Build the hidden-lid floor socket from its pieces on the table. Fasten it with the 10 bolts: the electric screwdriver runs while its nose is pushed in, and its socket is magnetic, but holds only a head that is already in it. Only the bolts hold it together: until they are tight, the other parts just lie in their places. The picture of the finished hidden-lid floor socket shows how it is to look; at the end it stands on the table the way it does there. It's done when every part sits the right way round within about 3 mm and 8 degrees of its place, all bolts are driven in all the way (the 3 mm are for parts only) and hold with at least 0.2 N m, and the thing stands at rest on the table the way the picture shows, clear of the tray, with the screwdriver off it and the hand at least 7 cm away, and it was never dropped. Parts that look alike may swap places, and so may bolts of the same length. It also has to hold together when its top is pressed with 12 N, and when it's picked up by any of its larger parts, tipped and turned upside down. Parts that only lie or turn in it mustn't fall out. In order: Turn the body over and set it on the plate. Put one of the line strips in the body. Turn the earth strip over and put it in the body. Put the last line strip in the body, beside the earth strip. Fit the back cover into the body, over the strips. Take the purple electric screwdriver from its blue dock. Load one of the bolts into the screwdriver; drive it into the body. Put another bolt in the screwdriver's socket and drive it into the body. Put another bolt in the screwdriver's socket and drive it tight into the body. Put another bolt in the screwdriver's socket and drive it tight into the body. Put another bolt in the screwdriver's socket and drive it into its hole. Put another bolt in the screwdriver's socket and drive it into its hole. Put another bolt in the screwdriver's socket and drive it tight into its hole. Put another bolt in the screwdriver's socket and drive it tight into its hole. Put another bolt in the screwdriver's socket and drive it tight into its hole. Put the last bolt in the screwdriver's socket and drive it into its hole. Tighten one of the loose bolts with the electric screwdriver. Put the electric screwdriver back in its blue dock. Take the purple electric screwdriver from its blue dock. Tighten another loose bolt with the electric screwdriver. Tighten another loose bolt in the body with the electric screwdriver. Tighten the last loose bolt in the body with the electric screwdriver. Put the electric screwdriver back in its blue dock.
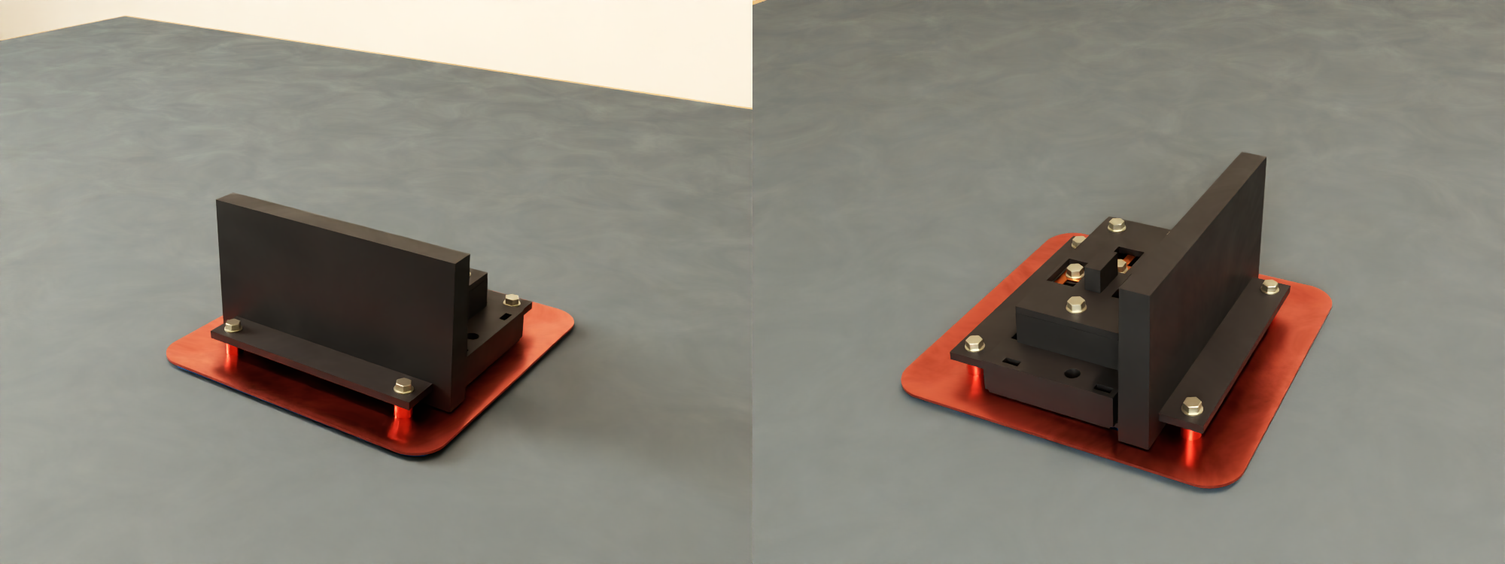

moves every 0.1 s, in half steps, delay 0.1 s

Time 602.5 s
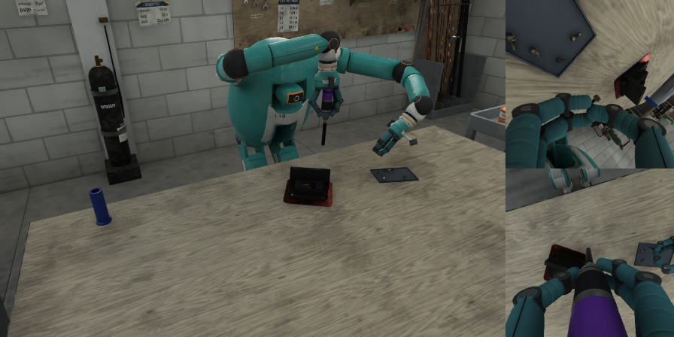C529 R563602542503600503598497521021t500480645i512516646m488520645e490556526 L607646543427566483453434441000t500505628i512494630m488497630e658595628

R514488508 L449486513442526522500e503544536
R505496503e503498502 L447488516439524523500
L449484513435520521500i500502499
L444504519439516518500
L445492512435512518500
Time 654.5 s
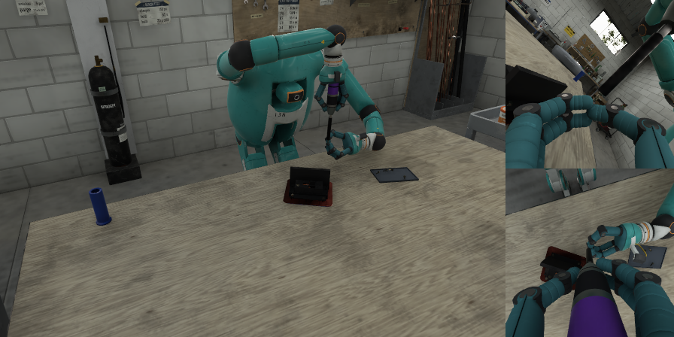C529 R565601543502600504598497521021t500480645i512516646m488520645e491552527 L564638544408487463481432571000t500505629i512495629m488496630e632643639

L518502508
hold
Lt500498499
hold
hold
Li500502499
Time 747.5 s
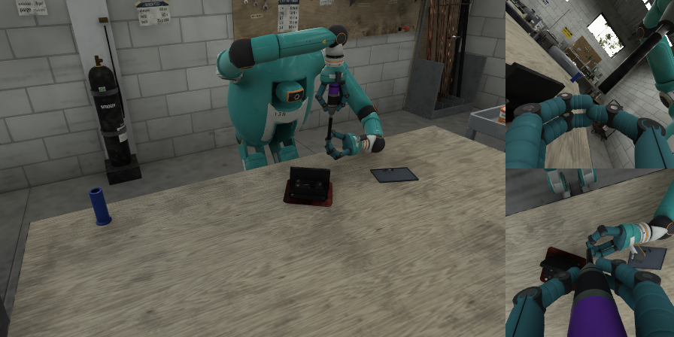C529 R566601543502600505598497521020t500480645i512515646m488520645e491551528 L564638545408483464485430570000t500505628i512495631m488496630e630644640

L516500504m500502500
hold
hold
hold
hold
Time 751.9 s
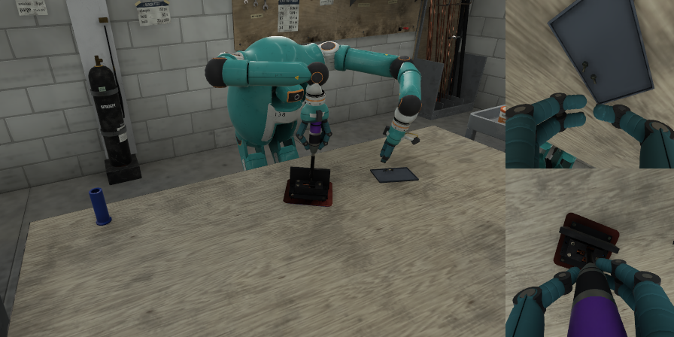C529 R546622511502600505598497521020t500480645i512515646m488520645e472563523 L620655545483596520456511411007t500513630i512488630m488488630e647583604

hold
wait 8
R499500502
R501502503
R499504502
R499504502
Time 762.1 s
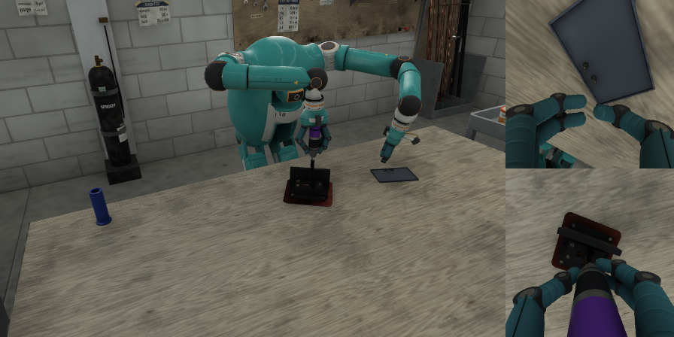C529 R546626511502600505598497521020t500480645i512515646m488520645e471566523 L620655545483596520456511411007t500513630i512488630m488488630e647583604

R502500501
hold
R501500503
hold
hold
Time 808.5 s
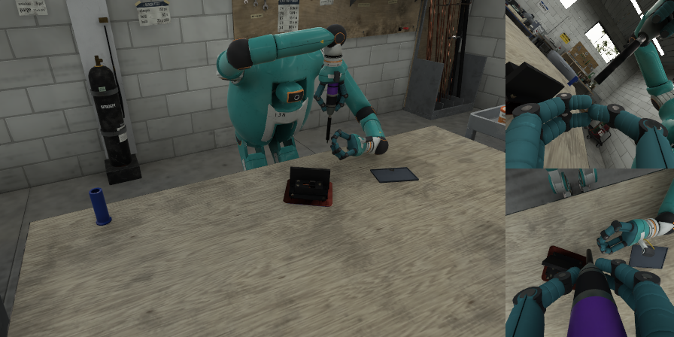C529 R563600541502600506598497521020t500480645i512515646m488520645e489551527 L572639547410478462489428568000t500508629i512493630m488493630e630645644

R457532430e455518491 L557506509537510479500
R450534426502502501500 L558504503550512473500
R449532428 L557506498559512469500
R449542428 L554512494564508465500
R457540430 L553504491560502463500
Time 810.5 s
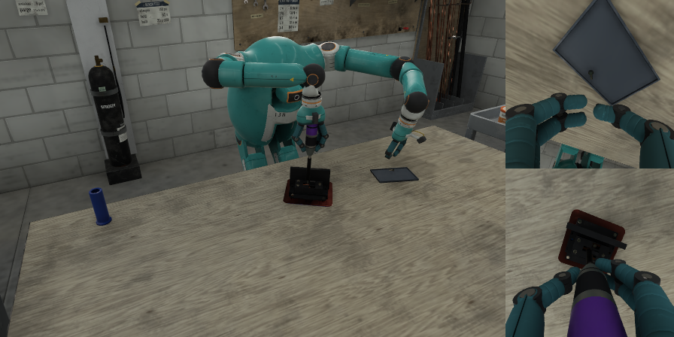C529 R542623508501600506598497520020t500480645i512515646m488520645e469564523 L627654546487596523435510424007t500513630i512489630m488489630e648585605

hold
L499502502
hold
hold
hold
L500500500
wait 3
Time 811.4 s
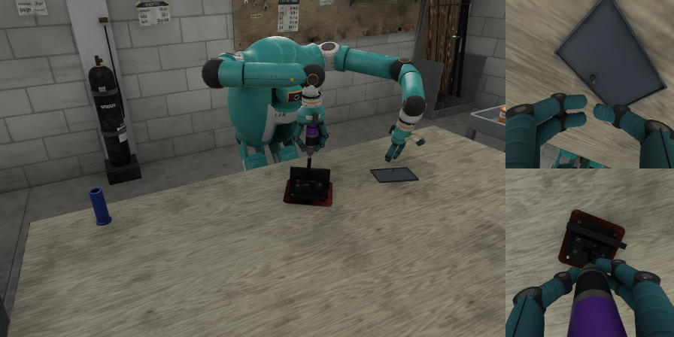C529 R542622508501600506598497520020t500480645i512515646m488520645e469564523 L627655546489596524436511424007t500513630i512489630m488489630e648585605

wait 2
R500500500
R500502500
R498504499
R497504501
R497504501
R500504500
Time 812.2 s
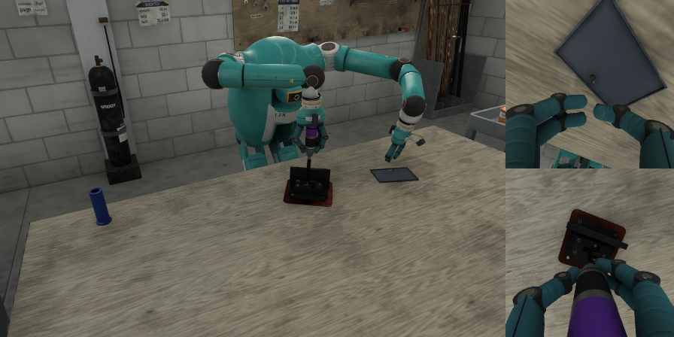C529 R542624508501600506598497520020t500480645i512515646m488520645e469565523 L627655546489596524436511424007t500513630i512489630m488489630e648585605

R500506500
R499506502
R499504502
R500502500
R500502500
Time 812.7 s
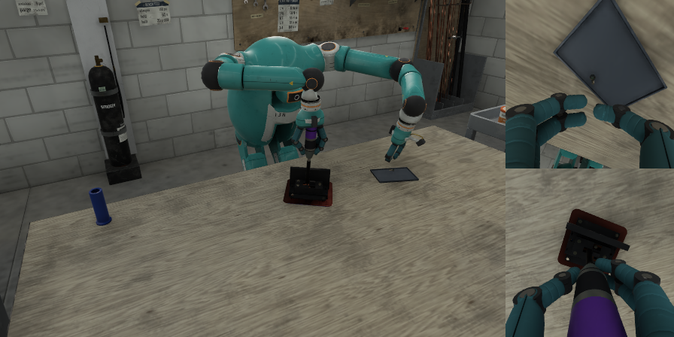C529 R542625508501600506598497520020t500480645i512515646m488520645e469566523 L627655546489596524436511424007t500513630i512489630m488489630e648585605

R500504500
hold
R500498500t500527487
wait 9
R498500499
hold
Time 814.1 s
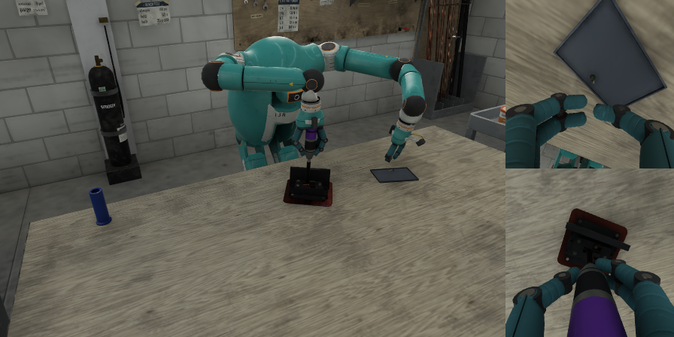C529 R542626508501600506598497520020t500480645i512515646m488520645e469566523 L627655546489596524436511424007t500513630i512489630m488489630e648585605

R501502498
R503502499
hold
R502500504
hold
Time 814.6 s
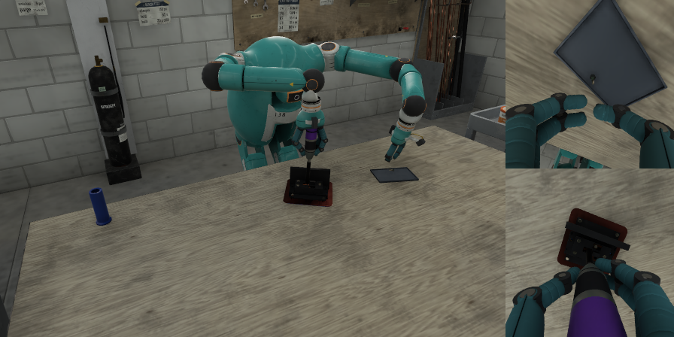C529 R542626508501600506598497520020t500480645i512515646m488520645e469566523 L627655546489596524436511424007t500513630i512489630m488489630e647585605

R498500503
hold
R497502501
R497502498
hold
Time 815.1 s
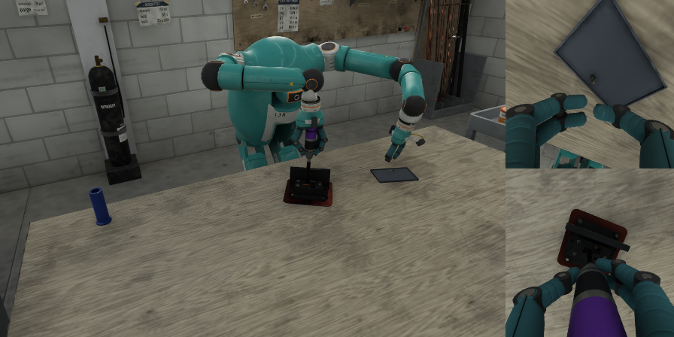C529 R542626508502600506598497521020t500480645i512515646m488520645e469566523 L627655546489596524436511424007t500513630i512489630m488489630e648585605

R499502497
hold
R501502498
hold
hold
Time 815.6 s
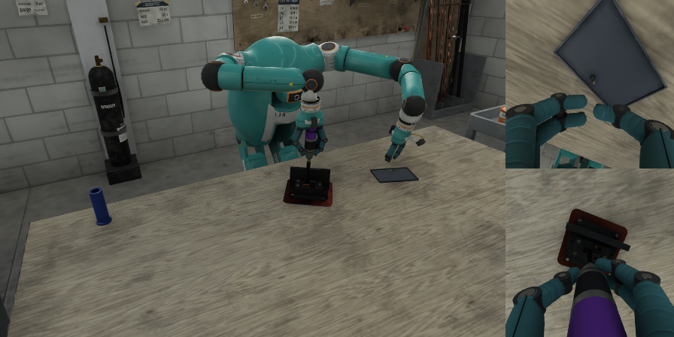C529 R542626508502600507598497520020t500480645i512515646m488520645e469566523 L627655546489596524436511424007t500513630i512489630m488489630e648585605

hold
hold
hold
hold
hold
hold
R500504500
hold
hold
R500502500
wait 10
R500504500
R500508500
R500510500
hold
R501508498
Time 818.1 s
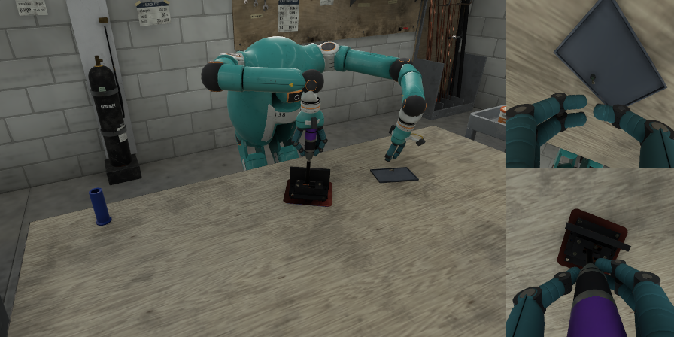C529 R542627508502600506598497520020t500480645i512515646m488520645e469566523 L627655546489596524436511424007t500513630i512489630m488489630e648585605

hold
Ri500482492
hold
hold
R500508500e499526497
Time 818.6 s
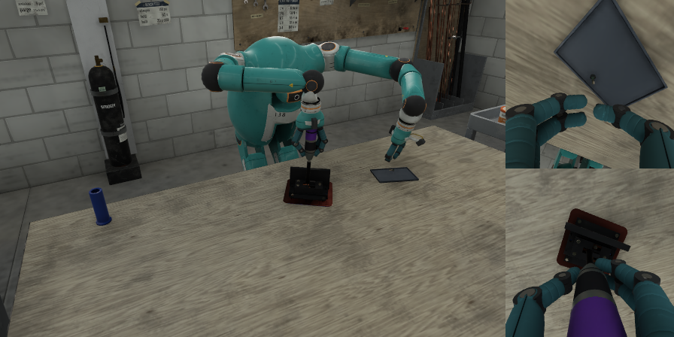C529 R542627508502600507598497520020t500480645i512515646m488520645e469567523 L627655546489596524436511424007t500513630i512489630m488489630e648585605

R500510500 L500502500
R498512499 L501508498
L501518498
L500532500500498500500
R498510499 L500538500
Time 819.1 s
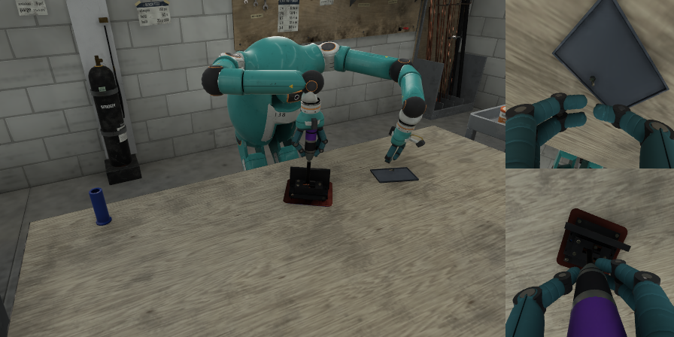C529 R542627508502600507598497520020t500480645i512515646m488520645e469570522 L627657546488596524436511424007t500513630i512489630m488489630e647586604

R498512499 L501538498500498500500
L502534497
L501526498
L501516498
L501508498
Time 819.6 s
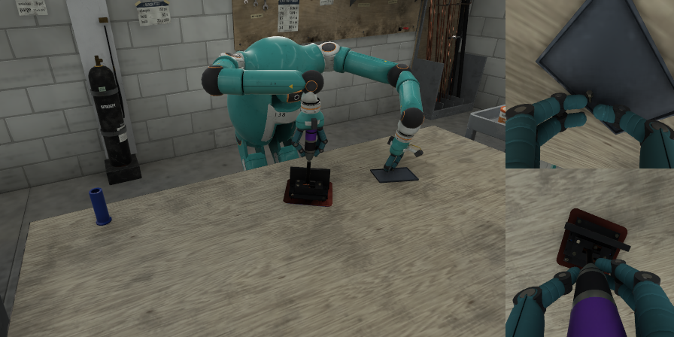C529 R542627508502600507598497521020t500480645i512515646m488520645e469570522 L627666546488596524437511423007t500513630i512489630m488489630e646591604

L501506498
hold
L500504500
Li500499501
hold
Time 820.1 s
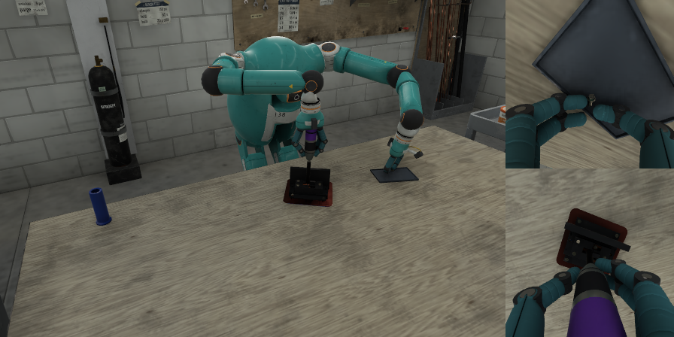C529 R542627508502600506598497521020t500480645i512515646m488520645e469570522 L627667546488597523437511423006t500513629i512489630m488489630e646591604

Lt500495500i500504501m500505500
hold
hold
Lt500496500i500504501m500504500
Lt500501500i500499501m500501500
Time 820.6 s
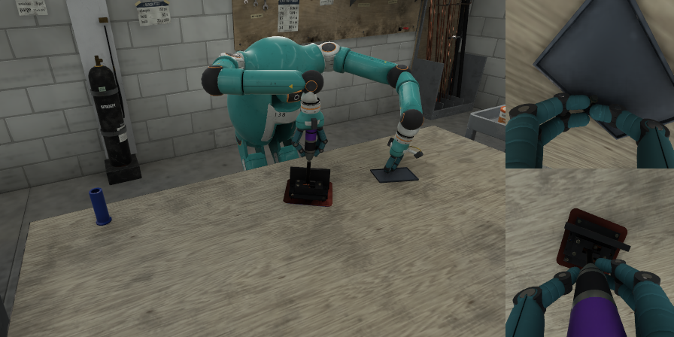C529 R542627508502600506598497521020t500480645i512515646m488520645e469570522 L627667546488597523437511423000t500508629i512493629m488494630e646591604

Lt500498498i500502500m500502499
L498502499t500496496i500504498m500504497
L498500499t500493496i500505498m500505497
L500494500t500495498
L502484501t500498499i500502500m500501500
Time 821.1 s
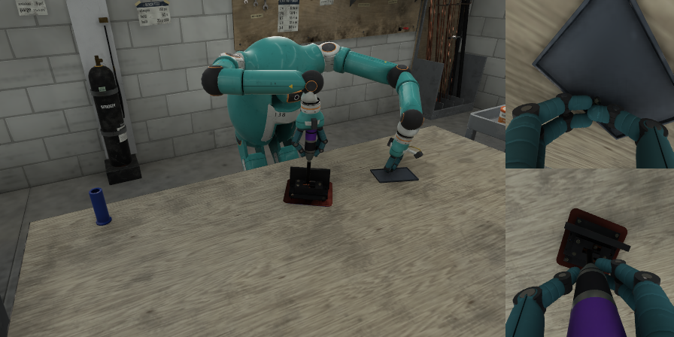C529 R542627508502600506598497521020t500480645i512515646m488520645e469570522 L627667546488597523437511423000t500506628i512494629m488497629e646591604

L502476501t500499500i500501500m500500501
L503468499
L501464498m500501500
L499468497
L499478497i500502499
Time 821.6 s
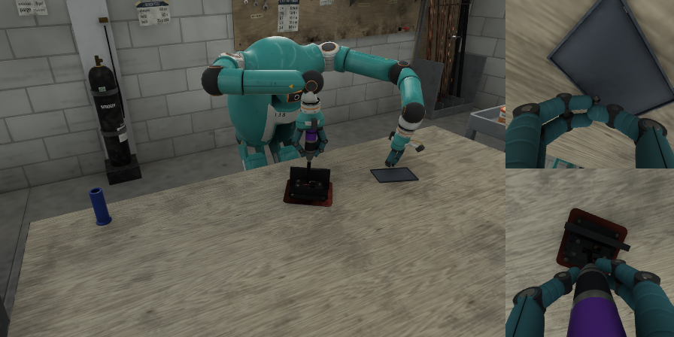C529 R542627508502600506598497521020t500480645i512515646m488520645e469570522 L627659546488597523437511423000t500506628i512494630m488496630e647587605

hold
hold
Lt500498499
L500500500
hold
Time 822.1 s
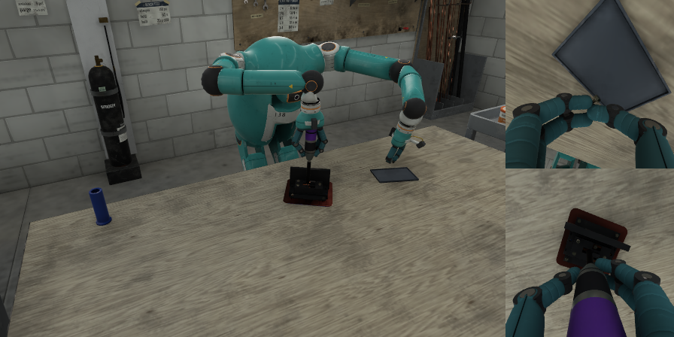C529 R542627508502600506598497521020t500481645i512515646m488520645e469570522 L627657546488597523437511423000t500506628i512494630m488496630e647586605

hold
hold
hold
hold
hold
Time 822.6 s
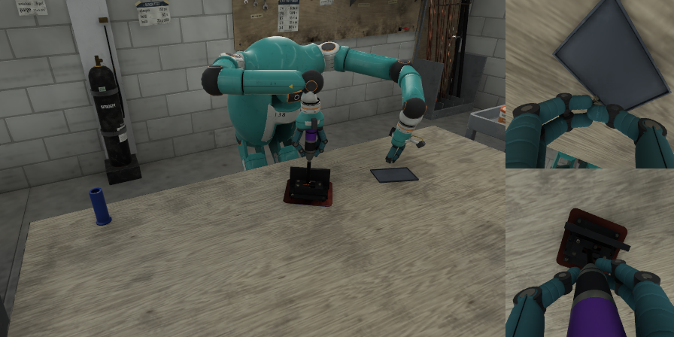C529 R542627508502600506598497521020t500481645i512515646m488520645e469570522 L627657546488597523437511423000t500506628i512494630m488496630e647586605

hold
hold
hold
hold
hold
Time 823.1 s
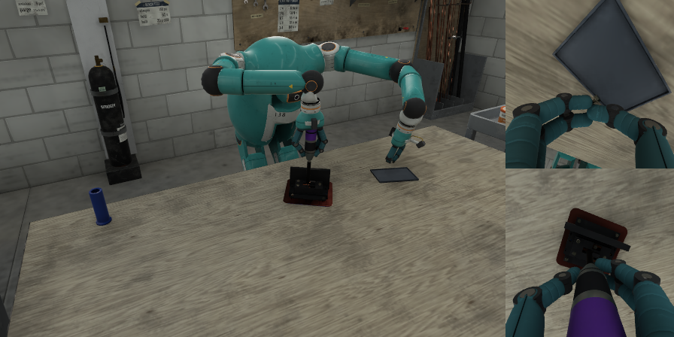C529 R542627508502600506598497521020t500481645i512515646m488520645e469570522 L627657546488597523437511423000t500506628i512494630m488496630e647586605

hold
hold
hold
hold
hold
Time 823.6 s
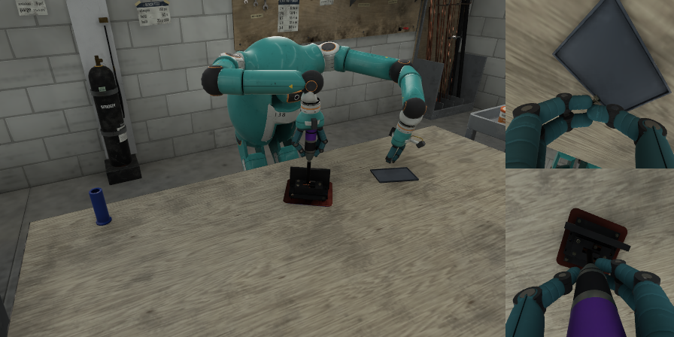C529 R542627508502600506598497521020t500481645i512515646m488520645e469570522 L627657546488597523437511423000t500506628i512494630m488496630e647586605

hold
hold
hold
hold
hold
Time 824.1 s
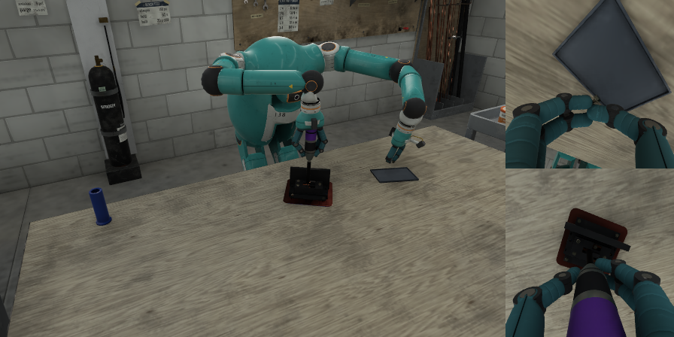C529 R542627508502600506598497521020t500481645i512515646m488520645e469570522 L627657546488597523437511423000t500506628i512494630m488496630e647586605

hold
hold
hold
Rm500473487
hold
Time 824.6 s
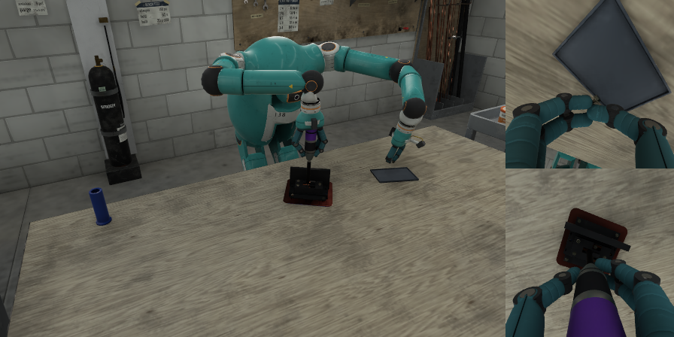C529 R542627508502600506598497520020t500481645i512515646m488520645e469570522 L627657546488597523437511423000t500506628i512494630m488496630e647586605

hold
hold
hold
hold
hold
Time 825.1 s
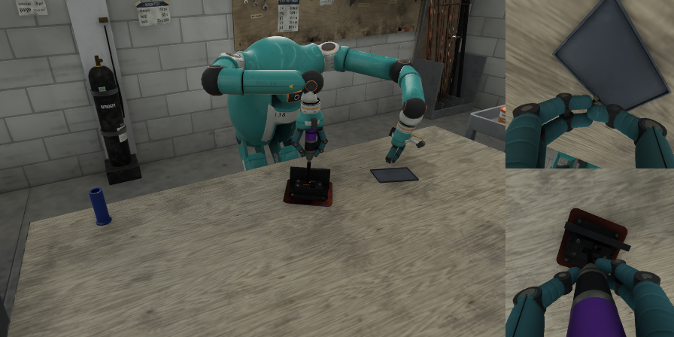C529 R542627508502600506598497520020t500481645i512515646m488520645e469570522 L627657546488597523437511423000t500506628i512494630m488496630e647586605

hold
hold
hold
hold
hold
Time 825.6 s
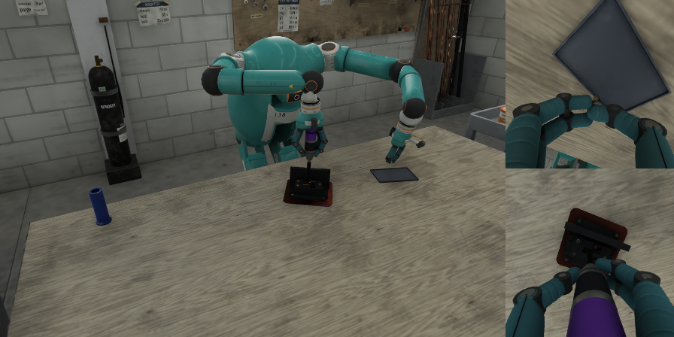C529 R542627508502600506598497520020t500481645i512515646m488520645e469570522 L627657546488597523437511423000t500506628i512494630m488496630e647586605

hold
hold
hold
hold
hold
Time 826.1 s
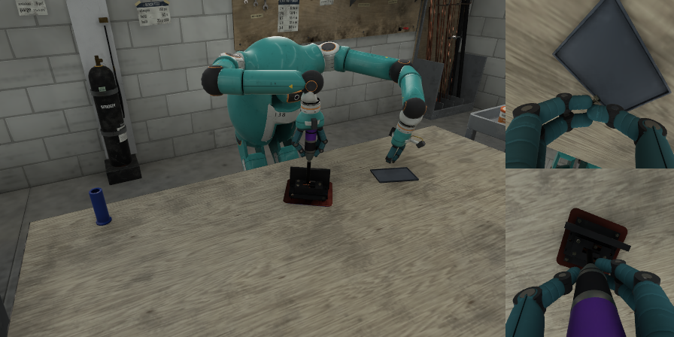C529 R542627508502600506598497520020t500481645i512515646m488520645e469570522 L627657546488597523437511423000t500506628i512494630m488496630e647586605

hold
hold
hold
R500512500
hold
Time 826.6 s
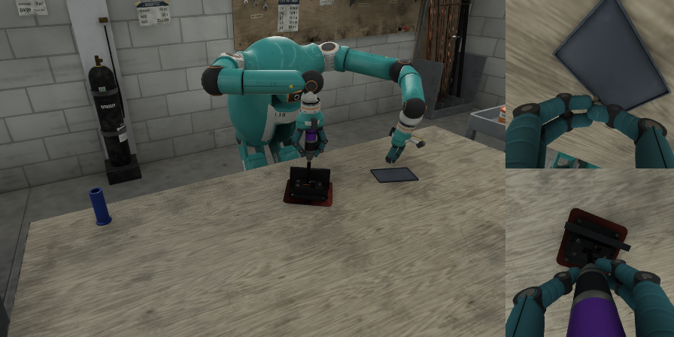C529 R542627508502600506598497520020t500481645i512515646m488520645e469570522 L627657546488597523437511423000t500506628i512494630m488496630e647586605

hold
hold
hold
hold
hold
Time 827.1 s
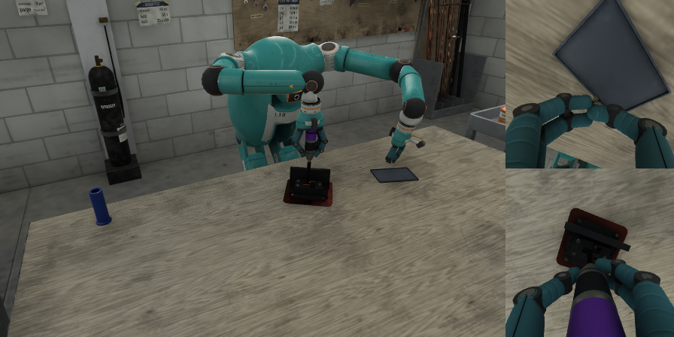C529 R542627508502600506598497520020t500480645i512515646m488520645e469570522 L627657546488597523437511423000t500506628i512494630m488496630e647586605

hold
hold
hold
hold
hold
